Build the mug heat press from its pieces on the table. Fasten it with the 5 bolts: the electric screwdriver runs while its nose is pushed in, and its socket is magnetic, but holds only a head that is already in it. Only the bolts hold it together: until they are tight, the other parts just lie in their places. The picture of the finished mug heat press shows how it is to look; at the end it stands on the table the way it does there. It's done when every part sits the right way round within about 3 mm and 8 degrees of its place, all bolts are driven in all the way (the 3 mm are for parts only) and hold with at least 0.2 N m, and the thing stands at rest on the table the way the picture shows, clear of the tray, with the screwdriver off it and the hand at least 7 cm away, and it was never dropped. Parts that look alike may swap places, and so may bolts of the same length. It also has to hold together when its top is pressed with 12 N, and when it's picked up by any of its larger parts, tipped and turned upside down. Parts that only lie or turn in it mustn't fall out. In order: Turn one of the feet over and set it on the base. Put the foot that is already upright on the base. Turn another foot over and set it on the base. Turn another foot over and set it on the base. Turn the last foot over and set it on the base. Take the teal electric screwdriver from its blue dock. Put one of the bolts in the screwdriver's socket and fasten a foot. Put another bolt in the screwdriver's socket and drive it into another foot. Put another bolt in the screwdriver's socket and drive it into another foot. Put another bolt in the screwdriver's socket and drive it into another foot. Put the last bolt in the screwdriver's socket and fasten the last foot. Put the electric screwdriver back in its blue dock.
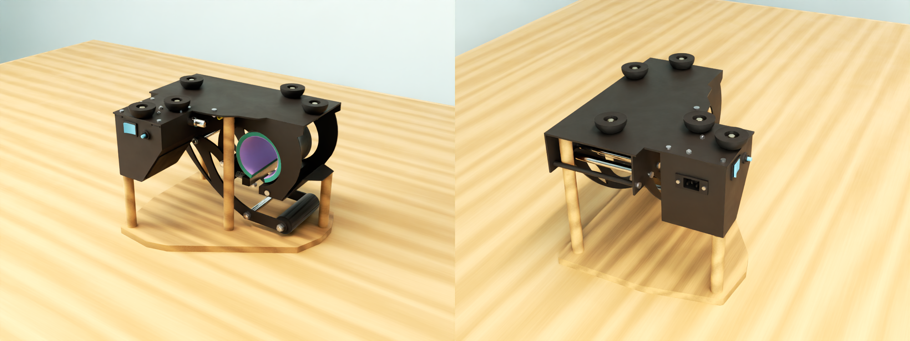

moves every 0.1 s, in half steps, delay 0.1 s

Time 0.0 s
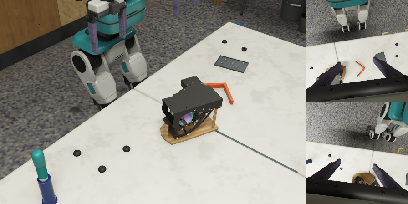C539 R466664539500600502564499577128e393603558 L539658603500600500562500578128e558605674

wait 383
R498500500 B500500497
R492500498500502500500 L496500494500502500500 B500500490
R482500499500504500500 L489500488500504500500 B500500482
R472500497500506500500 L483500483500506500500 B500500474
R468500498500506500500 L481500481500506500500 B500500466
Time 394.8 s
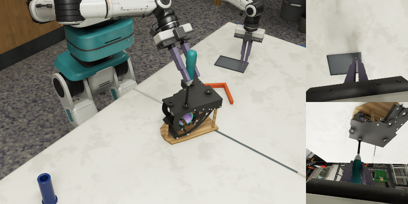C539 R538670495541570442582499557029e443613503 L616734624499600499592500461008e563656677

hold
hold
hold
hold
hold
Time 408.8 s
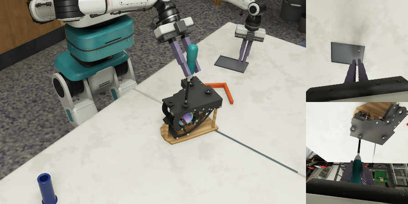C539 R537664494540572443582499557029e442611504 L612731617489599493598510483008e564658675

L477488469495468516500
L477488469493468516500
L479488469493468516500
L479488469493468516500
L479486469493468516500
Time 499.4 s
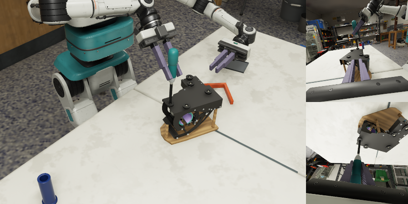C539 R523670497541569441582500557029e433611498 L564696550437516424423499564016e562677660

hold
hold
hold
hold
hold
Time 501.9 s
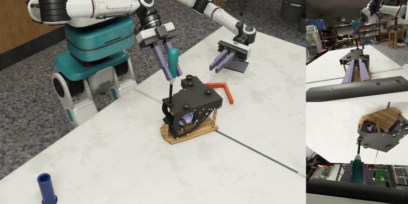C539 R523670497541569441582500557029e433611498 L564696550437516424423499564016e562677660

hold
hold
hold
hold
hold
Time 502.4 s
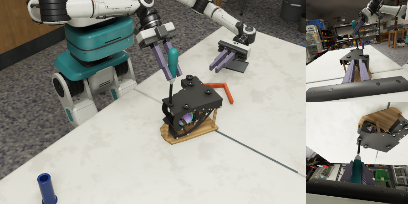C539 R523670497541569441582500557029e433611498 L564696550437516424423499564016e562677660

hold
hold
hold
hold
hold
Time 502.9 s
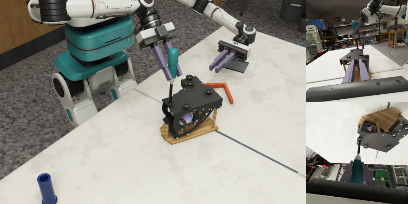C539 R523670497541569441582500557029e433611498 L564696550437516424423499564016e562677660

hold
hold
hold
hold
hold
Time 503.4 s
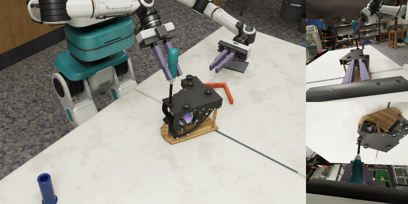C539 R523670497541569441582500557029e433611498 L564696550437516424423499564016e562677660

hold
hold
hold
hold
hold
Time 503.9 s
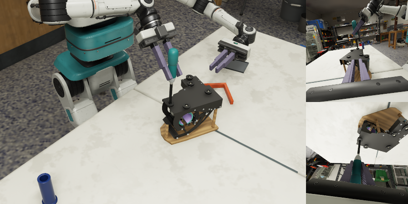C539 R523670497541569441582500557029e433611498 L564696550437516424423499564016e562677660

hold
hold
hold
hold
hold
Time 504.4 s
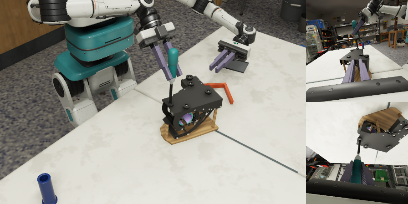C539 R523670497541569441582500557029e433611498 L564696550437516424423499564016e562677660

hold
hold
hold
hold
hold
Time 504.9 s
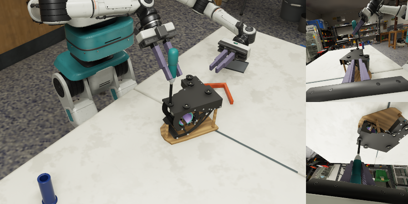C539 R523670497541569441582500557029e433611498 L564696550437516424423499564016e562677660

hold
hold
hold
hold
hold
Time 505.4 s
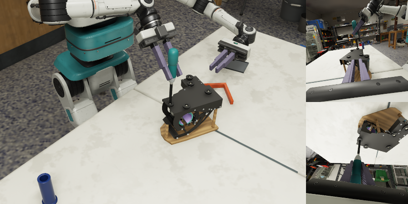C539 R523670497541569441582500557029e433611498 L564696550437516424423499564016e562677660

hold
hold
hold
hold
hold
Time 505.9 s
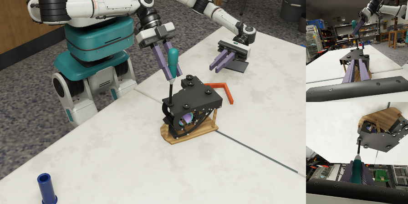C539 R523670497541569441582500557029e433611498 L564696550437516424423499564016e562677660

hold
hold
hold
hold
hold
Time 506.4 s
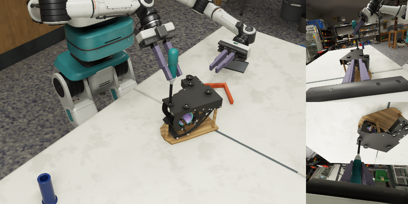C539 R523670497541569441582500557029e433611498 L564696550437516424423499564016e562677660

hold
hold
hold
hold
hold
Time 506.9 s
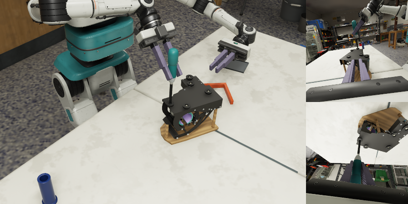C539 R523670497541569441582500557029e433611498 L564696550437516424423499564016e562677660

hold
hold
hold
hold
hold
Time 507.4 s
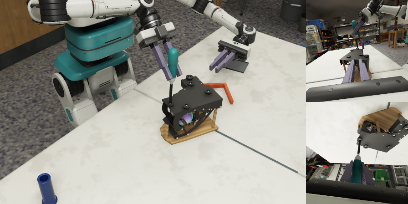C539 R523670497541569441582500557029e433611498 L564696550437516424423499564016e562677660

hold
hold
hold
hold
hold
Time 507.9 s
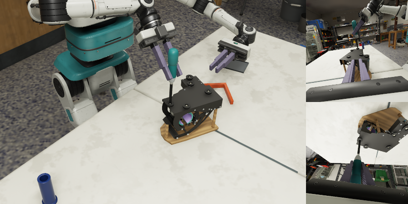C539 R523670497541569441582500557029e433611498 L564696550437516424423499564016e562677660

hold
hold
hold
hold
hold
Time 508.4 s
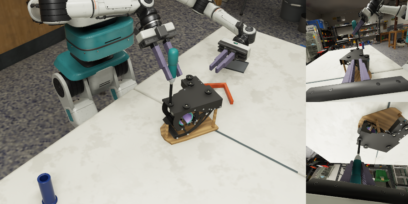C539 R523670497541569441582500557029e433611498 L564696550437516424423499564016e562677660

hold
hold
hold
hold
hold
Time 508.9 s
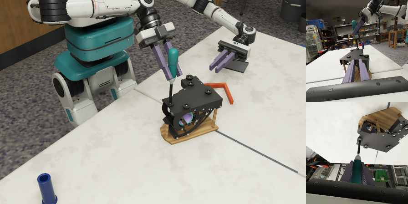C539 R523670497541569441582500557029e433611498 L564696550437516424423499564016e562677660

hold
hold
hold
hold
hold
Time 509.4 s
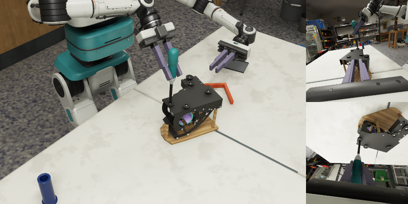C539 R523670497541569441582500557029e433611498 L564696550437516424423499564016e562677660

hold
hold
hold
hold
hold
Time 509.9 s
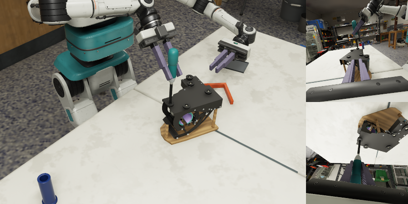C539 R523670497541569441582500557029e433611498 L564696550437516424423499564016e562677660

hold
hold
hold
hold
hold
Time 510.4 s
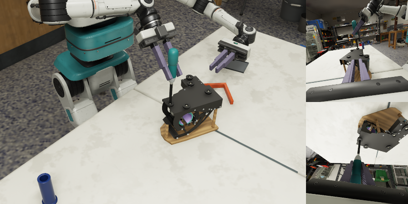C539 R523670497541569441582500557029e433611498 L564696550437516424423499564016e562677660

hold
hold
hold
hold
hold
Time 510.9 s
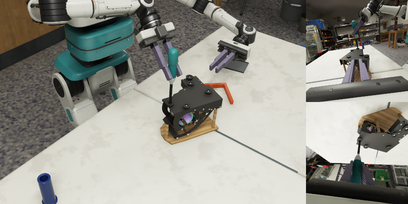C539 R523670497541569441582500557029e433611498 L564696550437516424423499564016e562677660

hold
hold
hold
hold
hold
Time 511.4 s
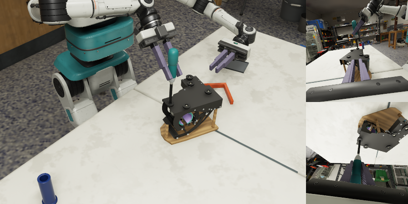C539 R523670497541569441582500557029e433611498 L564696550437516424423499564016e562677660

hold
hold
hold
hold
hold
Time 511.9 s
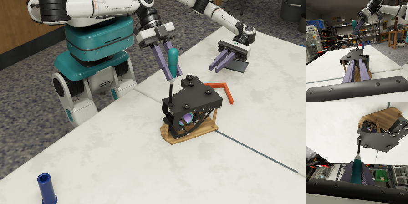C539 R523670497541569441582500557029e433611498 L564696550437516424423499564016e562677660

hold
hold
hold
hold
hold
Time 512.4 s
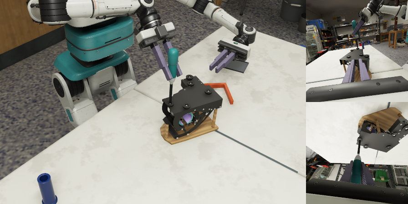C539 R523670497541569441582500557029e433611498 L564696550437516424423499564016e562677660

hold
hold
hold
hold
hold
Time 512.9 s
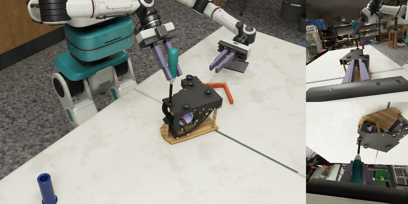C539 R523670497541569441582500557029e433611498 L564696550437516424423499564016e562677660

hold
hold
hold
hold
hold
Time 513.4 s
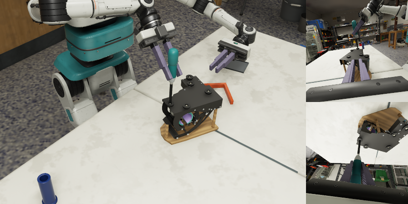C539 R523670497541569441582500557029e433611498 L564696550437516424423499564016e562677660

hold
hold
hold
hold
hold
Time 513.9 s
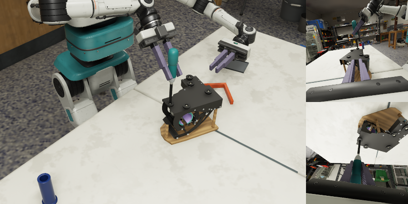C539 R523670497541569441582500557029e433611498 L564696550437516424423499564016e562677660

hold
hold
hold
hold
hold
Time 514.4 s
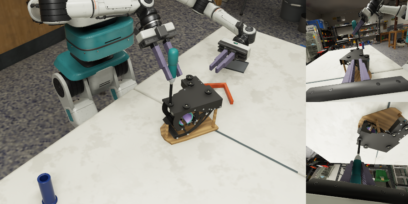C539 R523670497541569441582500557029e433611498 L564696550437516424423499564016e562677660

hold
hold
hold
hold
hold
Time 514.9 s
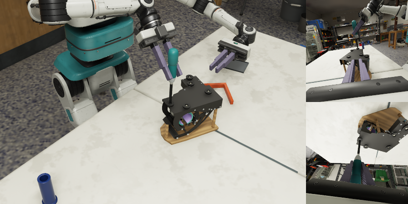C539 R523670497541569441582500557029e433611498 L564696550437516424423499564016e562677660

hold
hold
hold
hold
hold
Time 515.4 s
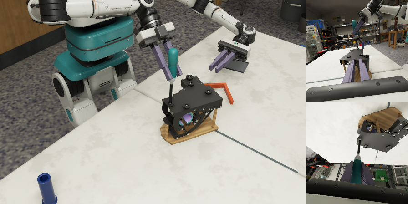C539 R523670497541569441582500557029e433611498 L564696550437516424423499564016e562677660

hold
hold
hold
hold
hold
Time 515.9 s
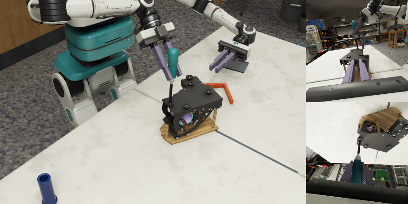C539 R523670497541569441582500557029e433611498 L564696550437516424423499564016e562677660

hold
hold
hold
hold
hold
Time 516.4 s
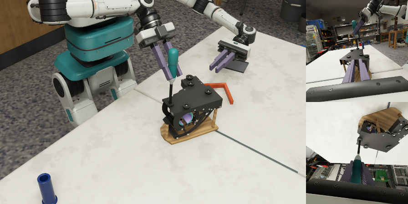C539 R523670497541569441582500557029e433611498 L564696550437516424423499564016e562677660

hold
hold
hold
R502506498
R502498498
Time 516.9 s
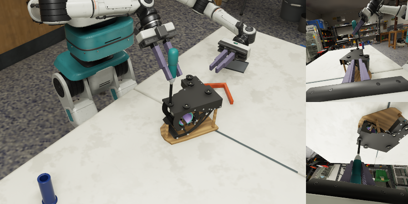C539 R523670497541569441582500557029e433611498 L564696550437516424423499564016e562677660

R502490498
R500490498
R502492498
hold
hold
